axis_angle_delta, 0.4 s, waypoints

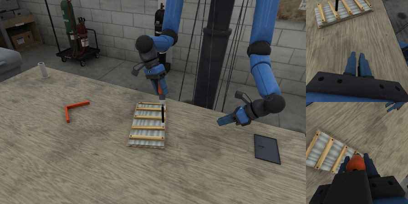R 529 -106 183, 7 42 -90, 39 82 41, 39. L 498 175 82, -1 -73 -68, -97 17 -17, 12. Base. Camera 1239 183 665, -74 -35 -58, -43 90 1

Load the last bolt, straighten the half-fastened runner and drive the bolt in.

right position: 0.0 0.0 0.1; rotation: 0.67 -0.72 0.15 0.1; gripper: 0.1
left position: -0.2 3.5 -0.7; rotation: 0.25 -0.65 -0.72 35.4
base: 0.0 0.0 0.0
